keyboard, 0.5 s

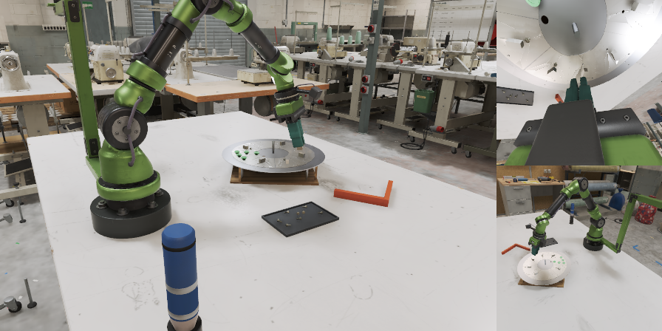R 147 301 993, 27 96 -6, 42 -6 90, 6. Camera 401, 0 35 94, 100 -1 0

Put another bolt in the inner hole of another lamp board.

> a11 f13 w18 i2 q7 j14 x6
